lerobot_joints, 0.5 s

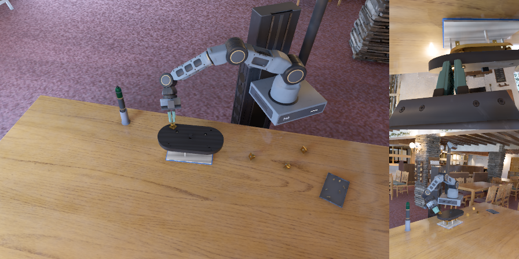R joints 104 61 59 44 68 67, 29 -608 118, 63 -14 -77, 20 98 -1, 6. Torso joints 480. Base. Camera 969 -854 1088, -63 25 -73, 35 94 1
{"j1.pos": 104.3, "j2.pos": 61.4, "j3.pos": 59.3, "j4.pos": 43.9, "j5.pos": 68.1, "j6.pos": 66.6, "grip.pos": 6, "t1.pos": 479.9, "forward.pos": 0.0, "left.pos": 0.0, "turn_left.pos": 0.0}

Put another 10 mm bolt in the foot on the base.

{"j1.pos": 104.3, "j2.pos": 63.1, "j3.pos": 56.3, "j4.pos": 43.2, "j5.pos": 71.0, "j6.pos": 69.5, "grip.pos": 0, "t1.pos": 479.9, "forward.pos": 0.0, "left.pos": 0.0, "turn_left.pos": 0.0}
